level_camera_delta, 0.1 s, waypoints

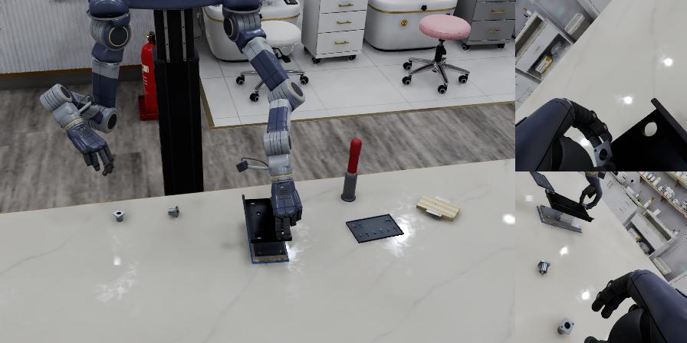R -436 985 1427, 14 98 -11, 77 -18 -61, 30, tips 15 24 125, 24 70 126, 6 69 126, -10 41 66, -21 39 59. L 89 1047 1235, 10 100 2, -12 0 99, 21, tips 14 -28 124, 25 -64 126, 7 -65 125, -10 -43 56, -22 -42 51. Base. Camera 1149, 1 57 82, 100 -2 0

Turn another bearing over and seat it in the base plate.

R501500500500500499501t500500500m501500500r500500500l500500500 L500500501502500511485t502484496i498510497m499510496r500501500l500500500 B500500500
